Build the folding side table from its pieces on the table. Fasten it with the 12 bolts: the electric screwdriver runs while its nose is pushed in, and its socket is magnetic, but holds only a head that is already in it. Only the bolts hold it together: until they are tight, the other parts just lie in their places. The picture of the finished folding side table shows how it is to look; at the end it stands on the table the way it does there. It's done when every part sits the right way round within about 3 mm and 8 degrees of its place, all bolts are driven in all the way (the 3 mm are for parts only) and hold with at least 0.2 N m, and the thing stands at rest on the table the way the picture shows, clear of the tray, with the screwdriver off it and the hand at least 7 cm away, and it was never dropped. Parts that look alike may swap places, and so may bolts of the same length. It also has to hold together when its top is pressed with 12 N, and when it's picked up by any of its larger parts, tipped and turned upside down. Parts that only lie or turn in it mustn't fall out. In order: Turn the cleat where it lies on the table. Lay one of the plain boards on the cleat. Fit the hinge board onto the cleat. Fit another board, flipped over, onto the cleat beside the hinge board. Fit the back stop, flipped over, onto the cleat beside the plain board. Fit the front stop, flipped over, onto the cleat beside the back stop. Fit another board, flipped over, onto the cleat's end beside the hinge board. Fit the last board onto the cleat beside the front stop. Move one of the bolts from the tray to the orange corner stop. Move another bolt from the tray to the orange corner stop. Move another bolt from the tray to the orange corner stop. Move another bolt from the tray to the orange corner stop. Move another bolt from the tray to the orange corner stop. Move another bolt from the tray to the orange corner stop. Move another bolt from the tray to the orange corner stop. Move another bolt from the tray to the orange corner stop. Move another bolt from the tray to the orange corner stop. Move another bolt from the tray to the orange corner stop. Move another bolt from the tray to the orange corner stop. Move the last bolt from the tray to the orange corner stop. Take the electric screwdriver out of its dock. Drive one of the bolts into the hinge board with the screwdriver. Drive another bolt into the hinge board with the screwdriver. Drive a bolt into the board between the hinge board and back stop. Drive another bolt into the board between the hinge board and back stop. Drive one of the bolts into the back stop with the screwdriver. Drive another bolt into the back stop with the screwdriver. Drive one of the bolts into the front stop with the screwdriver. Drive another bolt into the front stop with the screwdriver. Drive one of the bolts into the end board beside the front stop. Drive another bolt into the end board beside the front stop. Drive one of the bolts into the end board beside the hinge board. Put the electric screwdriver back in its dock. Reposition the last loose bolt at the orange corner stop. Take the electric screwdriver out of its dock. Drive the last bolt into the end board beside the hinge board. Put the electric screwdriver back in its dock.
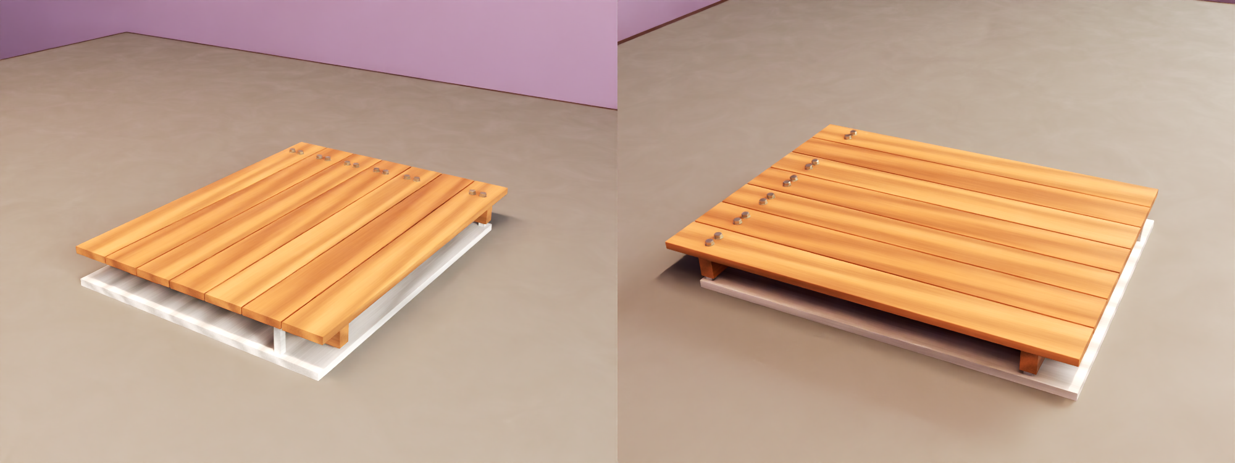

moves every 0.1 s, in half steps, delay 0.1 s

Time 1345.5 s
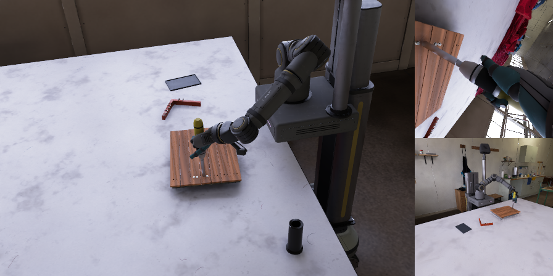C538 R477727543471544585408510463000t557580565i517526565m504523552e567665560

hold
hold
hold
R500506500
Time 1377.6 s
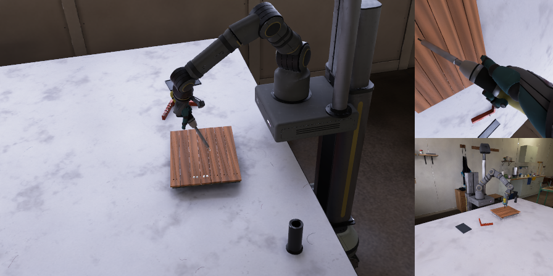C538 R471730584544564563420560495000t557580565i518526565m504524552e535647582

R509474373506450524500
R510476381504450524500
R508478389502454524500
R506490407499460520500
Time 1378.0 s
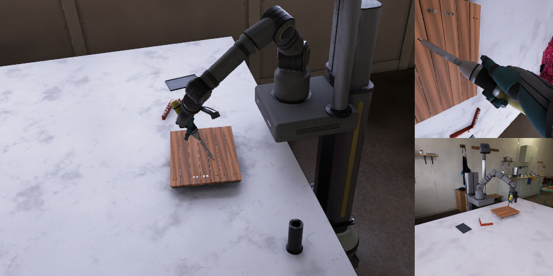C538 R472726564518565574417551476000t557580565i518526565m504524552e543648576

R505504429499470514500
R503512456499480508500
R500516478
hold
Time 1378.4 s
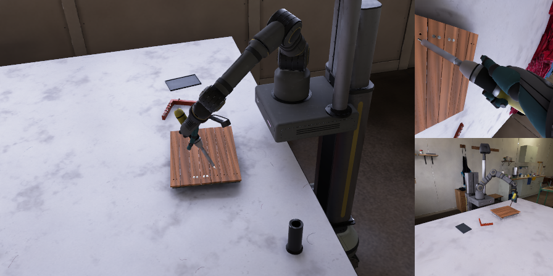C538 R472726552498565576419543461000t557580565i518526565m504524552e547649573

R500506500
R500502502498500500500
R500500502
hold
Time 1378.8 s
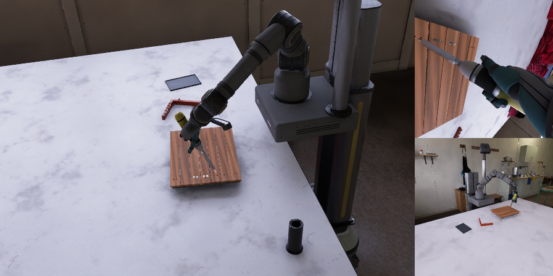C538 R472728551496565576419543459000t557580565i518526565m504524552e547650572

hold
hold
hold
hold
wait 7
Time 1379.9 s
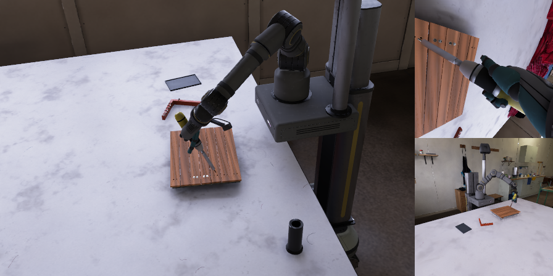C538 R472728551496565576419543459000t557580565i518526565m504524552e547650572

hold
hold
hold
hold
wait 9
